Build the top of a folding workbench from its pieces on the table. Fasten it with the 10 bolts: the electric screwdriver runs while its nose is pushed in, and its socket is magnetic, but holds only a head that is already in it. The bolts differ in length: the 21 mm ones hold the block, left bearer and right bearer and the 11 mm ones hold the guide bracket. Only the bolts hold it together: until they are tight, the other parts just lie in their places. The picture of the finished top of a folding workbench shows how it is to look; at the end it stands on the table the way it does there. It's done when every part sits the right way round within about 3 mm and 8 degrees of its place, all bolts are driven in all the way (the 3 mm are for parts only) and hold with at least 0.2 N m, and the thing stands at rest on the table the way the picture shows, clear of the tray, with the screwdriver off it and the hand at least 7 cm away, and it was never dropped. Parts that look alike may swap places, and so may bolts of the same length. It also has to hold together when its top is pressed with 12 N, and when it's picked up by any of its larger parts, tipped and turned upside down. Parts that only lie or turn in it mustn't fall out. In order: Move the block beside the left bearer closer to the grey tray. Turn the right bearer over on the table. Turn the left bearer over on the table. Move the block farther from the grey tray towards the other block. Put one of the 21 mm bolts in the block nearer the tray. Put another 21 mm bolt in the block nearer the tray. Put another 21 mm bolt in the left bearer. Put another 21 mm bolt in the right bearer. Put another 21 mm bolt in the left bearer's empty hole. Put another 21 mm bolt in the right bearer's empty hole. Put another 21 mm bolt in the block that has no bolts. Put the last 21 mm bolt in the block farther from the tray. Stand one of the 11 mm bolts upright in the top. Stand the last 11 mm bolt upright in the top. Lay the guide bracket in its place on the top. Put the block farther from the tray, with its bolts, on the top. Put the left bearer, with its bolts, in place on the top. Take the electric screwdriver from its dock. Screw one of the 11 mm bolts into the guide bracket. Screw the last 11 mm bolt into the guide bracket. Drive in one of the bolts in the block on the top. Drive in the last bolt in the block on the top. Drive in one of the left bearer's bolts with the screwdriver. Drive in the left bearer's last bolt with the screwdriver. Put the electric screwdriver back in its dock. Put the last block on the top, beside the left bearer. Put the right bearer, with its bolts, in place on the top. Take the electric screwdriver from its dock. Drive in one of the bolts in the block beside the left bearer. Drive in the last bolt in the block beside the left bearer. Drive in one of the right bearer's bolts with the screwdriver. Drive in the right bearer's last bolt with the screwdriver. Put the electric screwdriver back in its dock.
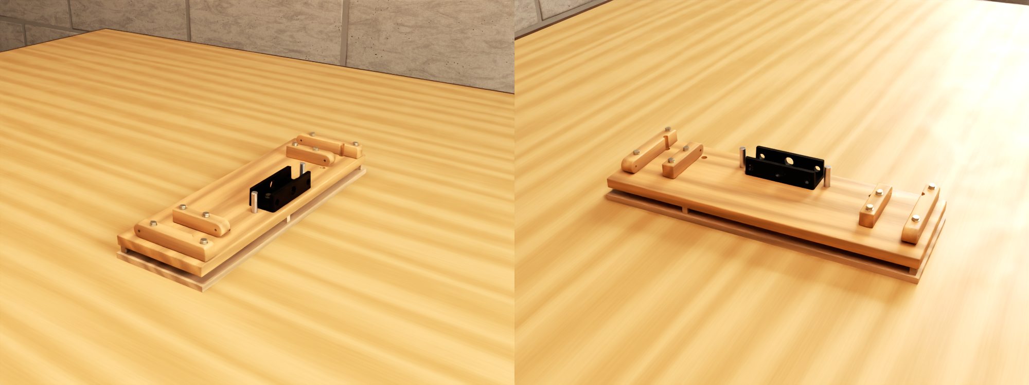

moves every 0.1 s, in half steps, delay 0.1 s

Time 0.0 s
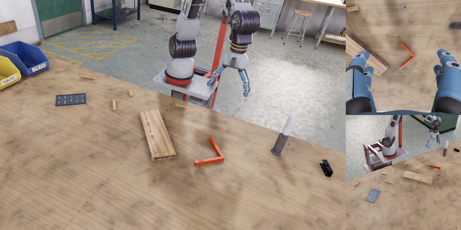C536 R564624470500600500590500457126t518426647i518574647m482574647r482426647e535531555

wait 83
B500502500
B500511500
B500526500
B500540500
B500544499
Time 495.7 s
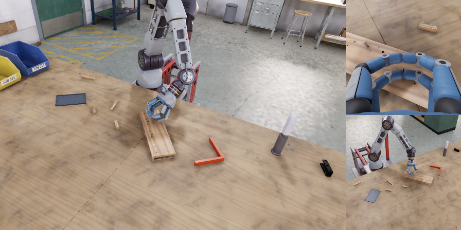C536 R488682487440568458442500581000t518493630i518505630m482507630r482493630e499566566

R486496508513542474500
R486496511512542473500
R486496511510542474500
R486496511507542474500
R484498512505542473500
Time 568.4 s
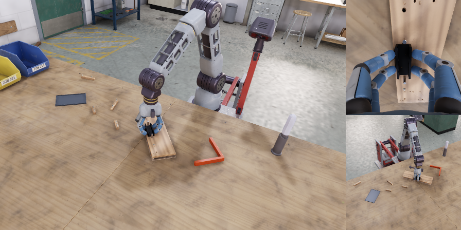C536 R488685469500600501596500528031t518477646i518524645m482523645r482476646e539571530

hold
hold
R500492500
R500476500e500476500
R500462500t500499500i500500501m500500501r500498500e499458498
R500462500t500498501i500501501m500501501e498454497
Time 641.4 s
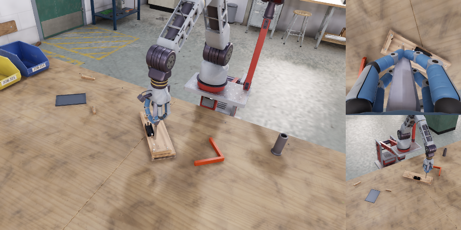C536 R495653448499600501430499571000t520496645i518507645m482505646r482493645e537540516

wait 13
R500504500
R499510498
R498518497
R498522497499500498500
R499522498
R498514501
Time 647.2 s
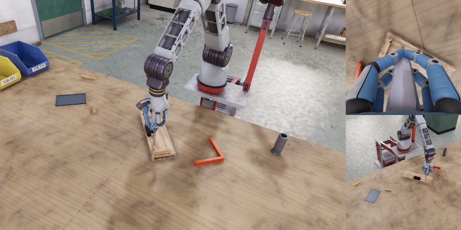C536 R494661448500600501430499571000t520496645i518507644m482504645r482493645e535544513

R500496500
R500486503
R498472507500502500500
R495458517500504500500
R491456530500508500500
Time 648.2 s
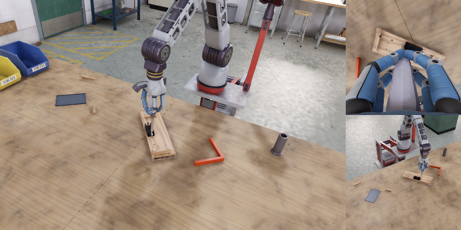C536 R490651460500600500439500579000t520497645i518507645m482504645r482493645e537537524

R493500521502506499500
R497500510
hold
hold
hold
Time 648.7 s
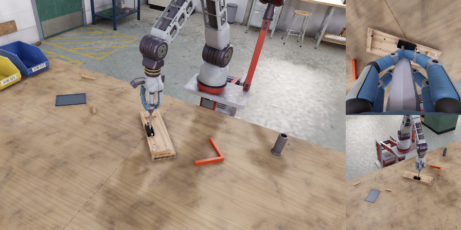C536 R488651465500600501443499582000t520497645i518507645m482504645r482493645e537536527

hold
hold
hold
hold
hold
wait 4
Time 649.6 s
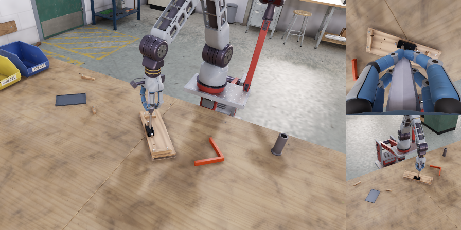C536 R488651465500600501443499582000t520497645i518507645m482504645r482493645e537536526

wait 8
R503504500500500503500
R503510500499500506500
R504514502498500507500
R503516500
R503516500
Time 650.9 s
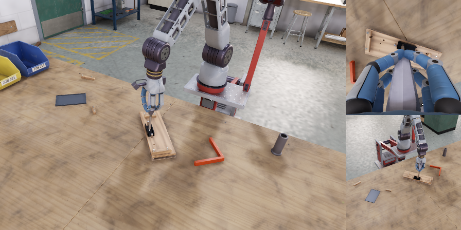C536 R489654466497600500443498582000t520497645i518507644m482504645r482493645e538536526

R500512500
hold
R500500500500500503500
hold
R500498500500500500500
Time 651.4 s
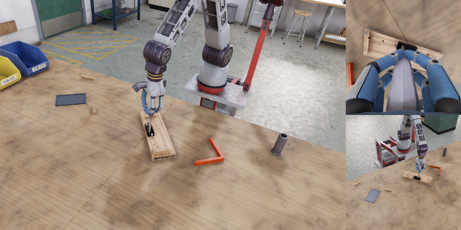C536 R489656465495600500443497582000t520497645i518507644m482504645r482493645e537536526

Rm500465474
hold
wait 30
R498498501
hold
hold
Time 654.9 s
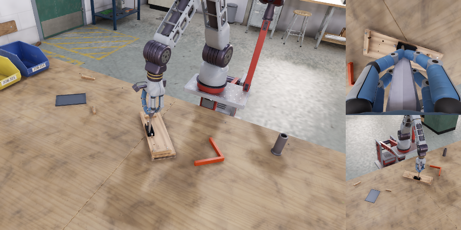C536 R489656466496600500444498582000t520497645i518507644m482504645r482493645e537536526

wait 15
R500500500
R500504500
R500506500e501510502
R500506500
hold
hold
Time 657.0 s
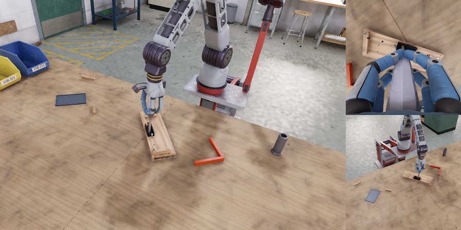C536 R489658466496600500444498582000t520497645i518507645m482504645r482493645e537538525

R500498500
hold
hold
hold
hold
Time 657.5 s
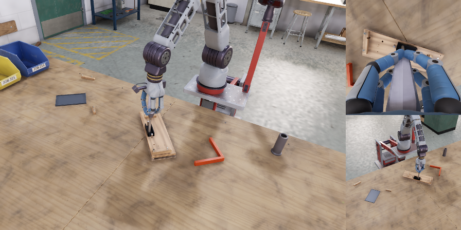C536 R489657466496600500444498582000t520497645i518507644m482504645r482493645e537538526

R500502500
R500506500
hold
hold
hold
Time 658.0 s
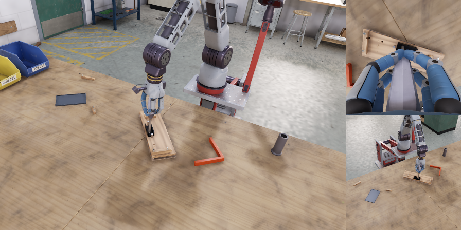C536 R489658466496600500444498582000t520497645i518507644m482504645r482493645e537538525

hold
hold
hold
hold
R500500500
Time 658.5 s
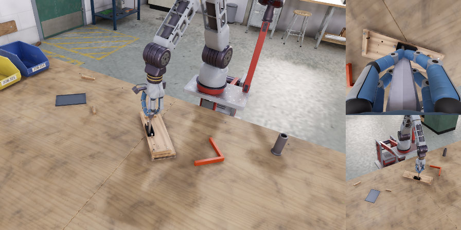C536 R489658466496600500444498582000t520497645i518507644m482504645r482493645e537538525

R500502500
R500504500
R500506500
hold
R500506500
hold
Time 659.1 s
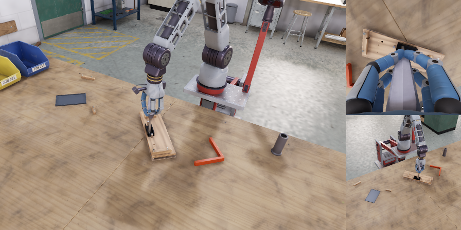C536 R489658466496600500444498582000t520497645i518507644m482504645r482493645e537538525

R500506500
hold
R500508500
hold
hold
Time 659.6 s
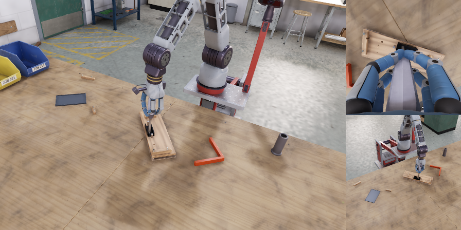C536 R489659466496600500444498582000t520497645i518507644m482504645r482493645e537538525

hold
hold
hold
hold
R500508500
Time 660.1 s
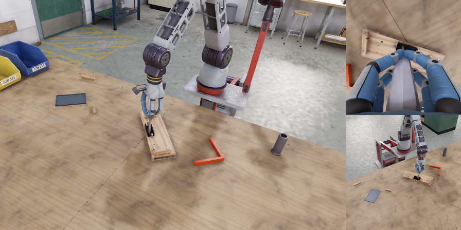C536 R489659466496600500444498582000t520497645i518507644m482504645r482493645e537538525

hold
hold
hold
hold
hold
